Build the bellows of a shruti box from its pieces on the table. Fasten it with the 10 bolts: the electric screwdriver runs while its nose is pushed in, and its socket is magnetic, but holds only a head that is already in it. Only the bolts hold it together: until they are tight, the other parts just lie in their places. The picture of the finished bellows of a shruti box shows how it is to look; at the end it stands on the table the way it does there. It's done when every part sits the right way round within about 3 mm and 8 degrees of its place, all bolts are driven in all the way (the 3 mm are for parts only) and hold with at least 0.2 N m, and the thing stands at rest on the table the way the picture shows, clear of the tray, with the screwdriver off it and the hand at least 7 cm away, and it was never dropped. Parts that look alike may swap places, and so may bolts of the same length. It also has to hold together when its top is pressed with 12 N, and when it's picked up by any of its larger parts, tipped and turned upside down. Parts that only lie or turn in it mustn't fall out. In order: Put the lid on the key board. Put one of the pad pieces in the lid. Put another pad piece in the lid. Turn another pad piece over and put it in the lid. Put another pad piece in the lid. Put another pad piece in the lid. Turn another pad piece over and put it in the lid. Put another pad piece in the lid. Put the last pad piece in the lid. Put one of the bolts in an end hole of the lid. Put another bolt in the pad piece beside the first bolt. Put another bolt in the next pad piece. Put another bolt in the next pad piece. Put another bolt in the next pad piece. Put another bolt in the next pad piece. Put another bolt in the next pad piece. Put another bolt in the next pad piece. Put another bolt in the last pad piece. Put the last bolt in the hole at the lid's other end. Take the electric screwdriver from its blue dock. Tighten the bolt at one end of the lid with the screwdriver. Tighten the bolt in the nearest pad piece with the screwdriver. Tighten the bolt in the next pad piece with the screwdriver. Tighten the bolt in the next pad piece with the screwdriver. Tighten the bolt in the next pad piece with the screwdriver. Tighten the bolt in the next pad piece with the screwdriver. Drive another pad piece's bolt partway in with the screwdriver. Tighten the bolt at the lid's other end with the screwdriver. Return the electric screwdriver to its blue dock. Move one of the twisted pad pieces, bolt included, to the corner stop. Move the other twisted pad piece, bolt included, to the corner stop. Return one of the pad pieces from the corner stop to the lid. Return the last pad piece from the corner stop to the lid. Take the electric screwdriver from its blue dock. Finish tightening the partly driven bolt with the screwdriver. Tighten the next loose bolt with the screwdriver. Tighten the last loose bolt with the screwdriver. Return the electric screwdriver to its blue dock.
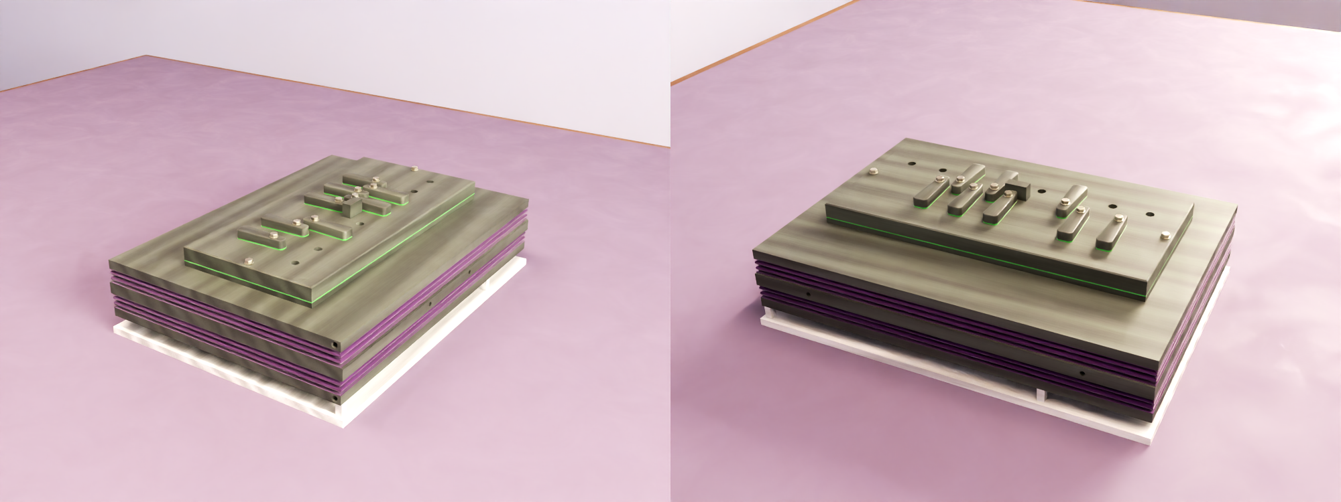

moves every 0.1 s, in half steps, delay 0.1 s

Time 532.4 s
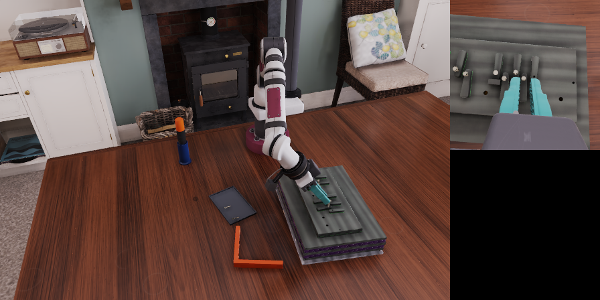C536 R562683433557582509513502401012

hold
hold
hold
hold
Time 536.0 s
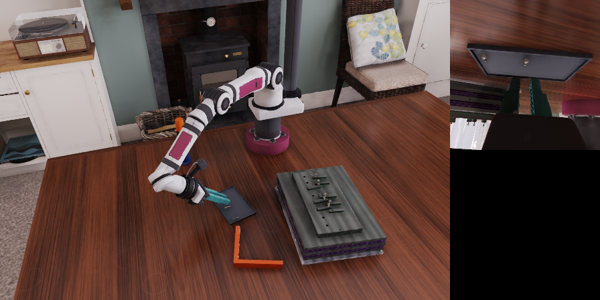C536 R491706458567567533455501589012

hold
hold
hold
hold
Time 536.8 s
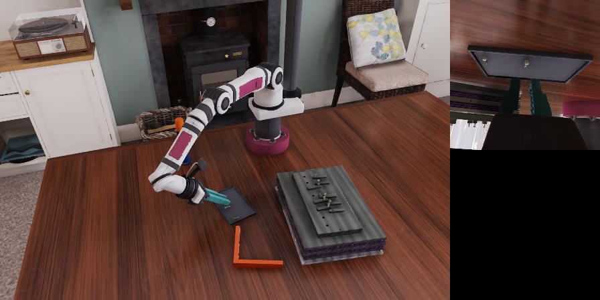C536 R491706458566567533455501589012

hold
hold
hold
hold
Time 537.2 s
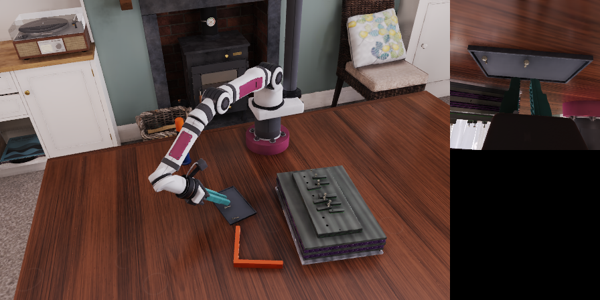C536 R491706458566567533455501589012

hold
hold
hold
hold
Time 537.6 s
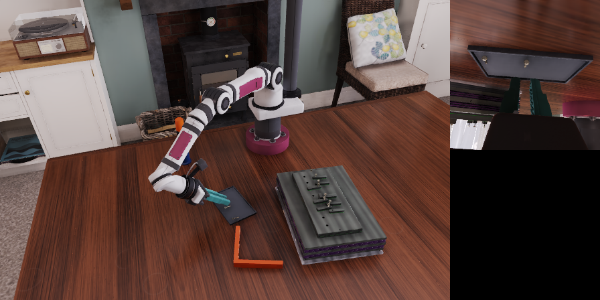C536 R491706458566567533455501589012

hold
hold
hold
hold
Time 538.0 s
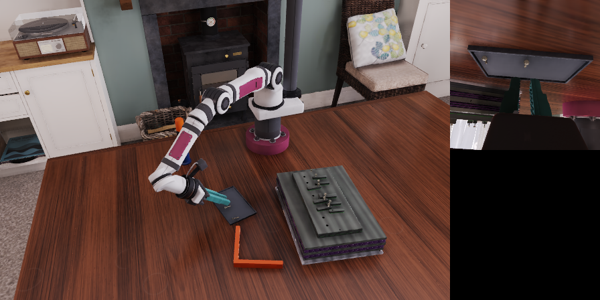C536 R491706458566567533455501589012

hold
hold
hold
hold
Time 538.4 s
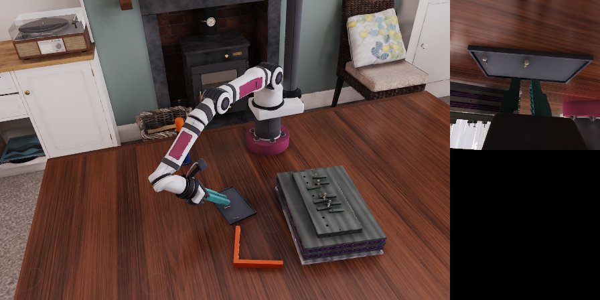C536 R491706458566567533455501589012

hold
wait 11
R500504500
R500508498
R500514498500502500500
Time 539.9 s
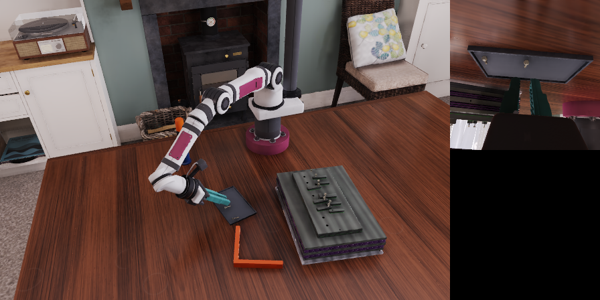C536 R491706458566567533455501589012

R502518500500504500500
R502518500500504500500
R500516500
R498514500500502500500
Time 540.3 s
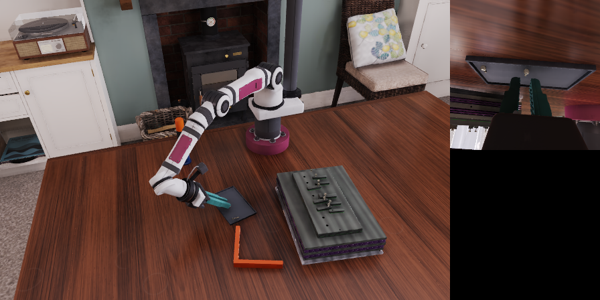C536 R492710458567567532457501590012

R498510500
R498508500
hold
R500502498
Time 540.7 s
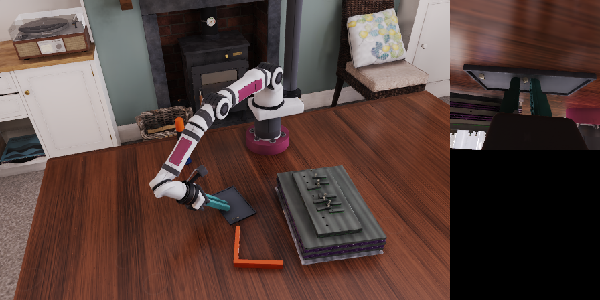C536 R491712458568567531457501590012

R500502498500500500488
hold
hold
hold
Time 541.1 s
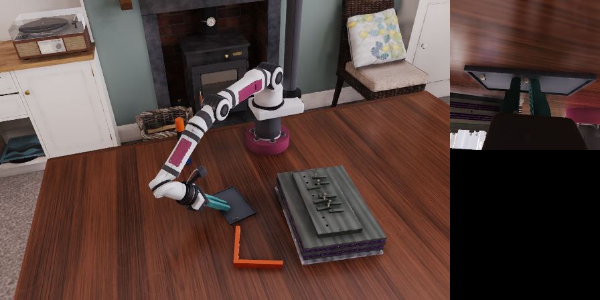C536 R491712458568566532457501590006

hold
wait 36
R500496500
R502484500501500504500
R509468495505498507500
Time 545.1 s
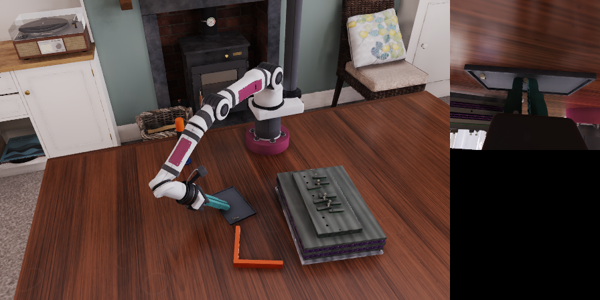C536 R492710458567567531457500590006

R521456489510496513500
R534444485518496522500
R546436481523496529500
R555432475524494537500
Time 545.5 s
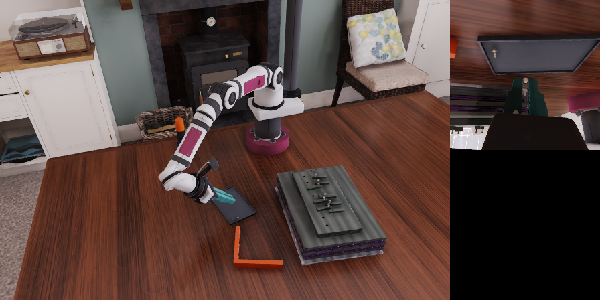C536 R500697454552574543456479588006

R560432472523496543500
R566434469520498548500
R568440469516498548500
R572446471508500551500
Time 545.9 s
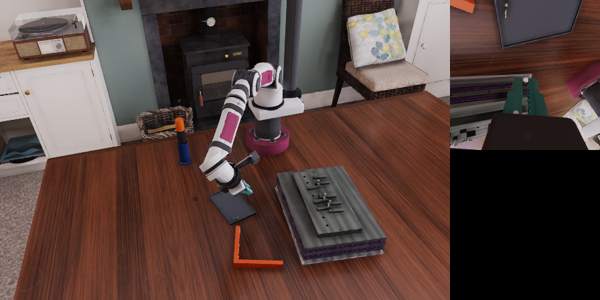C536 R512685448525581553465456583006

R578454470502502554500
R580464467496502555500
R584472465490502554500
R588482464480504554500
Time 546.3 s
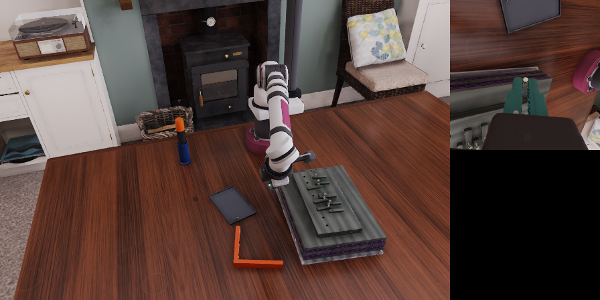C536 R532675440486586550490449585006

R590492466474506553500
R592502466467506548500
R592510467460504545500
R588516468457504537500
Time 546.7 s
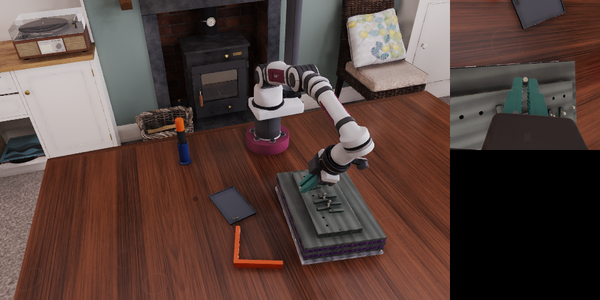C536 R549676434459586532508469595006

R583522471456504531500
R567528477461504522500
R550530484470502515500
R533532491483500507500
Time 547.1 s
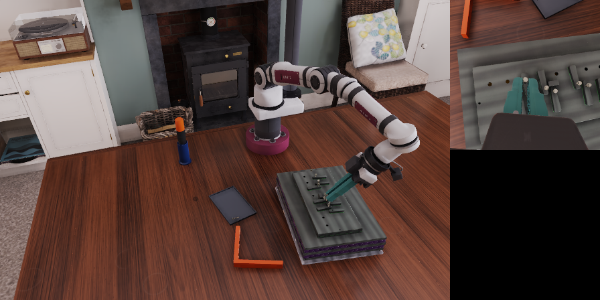C536 R564681430444582509514498599006

R516530496492500501500
R506520499496500499500
R500512500
hold
